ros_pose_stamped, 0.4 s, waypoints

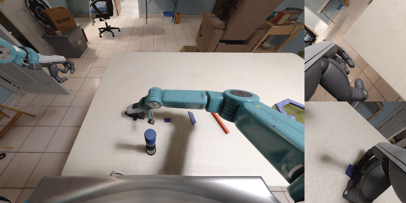R 424 93 -5, 0 0 -100, 20 98 0, 14, tips 17 27 106, 17 68 106, 6 43 71. L 541 395 191, 0 0 -100, -98 19 0, 19, tips 17 -24 106, 17 -71 108, 6 -44 74. Base. Head 0 55. Camera 168 0 522, 57 0 -82, 0 -100 0
right_pose: {position: {x: 0.4241, y: 0.0930, z: -0.0053}, orientation: {x: 0.102, y: 0.995, z: -0.001, w: 0.001}}
right_gripper: {position: 0.0137}
right_thumb: {thumb_x: 0.0172, thumb_y: 0.0267, thumb_z: 0.1056}
right_index: {index_x: 0.0174, index_y: 0.0675, index_z: 0.1063}
right_middle: {middle_x: 0.0061, middle_y: 0.0433, middle_z: 0.0714}
left_pose: {position: {x: 0.5410, y: 0.3950, z: 0.1906}, orientation: {x: -0.638, y: 0.770, z: -0.001, w: 0.000}}
left_gripper: {position: 0.0187}
left_thumb: {thumb_x: 0.0170, thumb_y: -0.0236, thumb_z: 0.1061}
left_index: {index_x: 0.0168, index_y: -0.0707, index_z: 0.1076}
left_middle: {middle_x: 0.0065, middle_y: -0.0439, middle_z: 0.0737}
base: {forward: 0.0000, left: 0.0000, turn_left: 0.000}
head: {pan: 0.002, tilt: 0.961}

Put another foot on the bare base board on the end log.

right_pose: {position: {x: 0.4241, y: 0.0930, z: -0.0068}, orientation: {x: 0.101, y: 0.995, z: -0.001, w: 0.001}}
right_gripper: {position: 0.0110}
right_thumb: {thumb_x: 0.0171, thumb_y: 0.0290, thumb_z: 0.1057}
right_index: {index_x: 0.0174, index_y: 0.0659, index_z: 0.1068}
right_middle: {middle_x: 0.0061, middle_y: 0.0434, middle_z: 0.0675}
left_pose: {position: {x: 0.5411, y: 0.3950, z: 0.1906}, orientation: {x: -0.638, y: 0.770, z: -0.001, w: 0.000}}
left_gripper: {position: 0.0184}
left_thumb: {thumb_x: 0.0168, thumb_y: -0.0234, thumb_z: 0.1059}
left_index: {index_x: 0.0167, index_y: -0.0707, index_z: 0.1075}
left_middle: {middle_x: 0.0065, middle_y: -0.0439, middle_z: 0.0738}
